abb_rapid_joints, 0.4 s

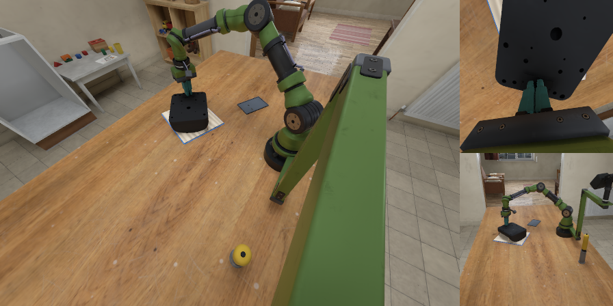R joints 30 49 42 72 -58 81 14, 530 -59 104, 5 -2 -100, 40 92 0, 7. Camera 16 436 537, 29 -51 -81, -87 -49 0
MoveAbsJ [29.8,49.2,42.4,72.2,-57.8,80.8,14.3], vmax, fine, tool0;
g_MoveTo 6.6;

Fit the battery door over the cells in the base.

MoveAbsJ [29.6,49.5,42.3,72.2,-57.8,80.6,14.6], vmax, fine, tool0;
g_MoveTo 0.0;
